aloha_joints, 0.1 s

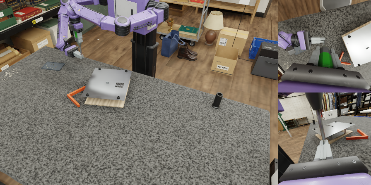R joints 79 62 53 91 34 -73 60, 425 -177 117, 0 99 -11, 100 0 0, 3. L joints 83 -13 103 70 -58 -125 115, 427 -167 253, 0 0 -100, 18 98 0, 33. Torso joints 776. Base. Camera 1252 941 919, -62 -45 -65, -60 80 1
[1.445, -0.219, 1.794, 1.224, -1.010, -2.190, 2.007, 0.35, 1.376, 1.082, 0.933, 1.595, 0.591, -1.270, 1.051, 0.03, 0.776, 0.000, 0.000, 0.000]

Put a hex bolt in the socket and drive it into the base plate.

[1.423, -0.216, 1.802, 1.237, -1.023, -2.209, 2.022, 0.25, 1.369, 1.080, 0.938, 1.589, 0.602, -1.283, 1.050, 0.06, 0.778, 0.000, 0.000, 0.000]
